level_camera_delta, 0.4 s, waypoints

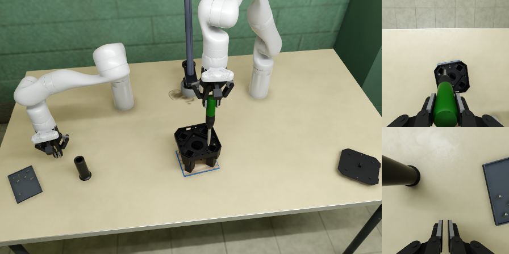R -533 1041 840, 2 100 -3, -95 1 -31, 8. L 62 746 815, -2 100 0, -99 -2 -10, 31. Camera 1121, 0 73 68, 100 1 0

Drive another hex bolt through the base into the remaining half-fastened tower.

R448503486518531503501 L503505498500499499490
